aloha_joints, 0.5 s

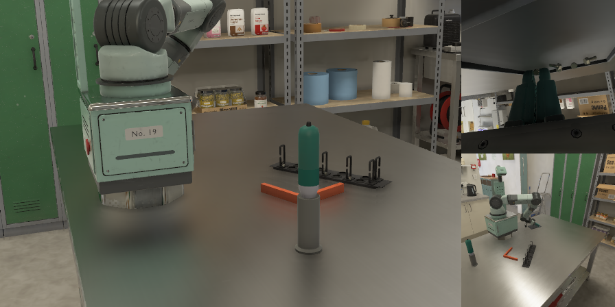R joints -48 82 34 126 14 -84 -34, 119 429 21, 41 72 -56, -87 50 0, 6. Camera -203 -1332 449, 29 92 -26, 95 -31 -3
[-0.832, 1.428, 0.602, 2.201, 0.237, -1.467, -0.590, 0.06]

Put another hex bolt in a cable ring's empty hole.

[-0.744, 1.273, 0.566, 2.295, 0.265, -1.303, -0.671, 0.00]
